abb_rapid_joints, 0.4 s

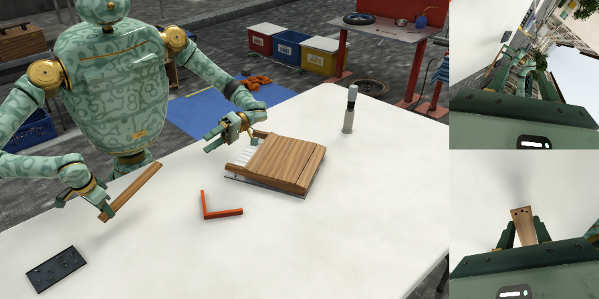R joints 51 62 -59 115 104 -91 -29, 408 -259 84, -1 26 -97, -98 -20 -5, 38. L joints 43 35 -32 91 140 -78 63, 503 85 233, 0 -99 -17, 36 -16 92, 60. Torso joints 306. Base. Camera 1346 -452 893, -67 48 -57, 61 79 -6
T_ROB_R: MoveAbsJ [50.5,62.3,-59.0,115.2,103.5,-91.0,-28.6], vmax, fine, tool0;
T_ROB_R: g_MoveTo 38.0;
T_ROB_L: MoveAbsJ [42.7,34.5,-32.5,91.3,140.5,-77.9,63.2], vmax, fine, tool0;
T_ROB_L: g_MoveTo 59.5;
Set_torso [305.9];
Set_base [0.0,0.0,0.0];

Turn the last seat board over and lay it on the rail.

T_ROB_R: MoveAbsJ [50.3,61.4,-54.8,114.3,116.2,-77.3,-8.5], vmax, fine, tool0;
T_ROB_R: g_MoveTo 28.6;
T_ROB_L: MoveAbsJ [36.8,24.9,-28.0,91.7,137.7,-75.2,49.0], vmax, fine, tool0;
Set_torso [303.4];
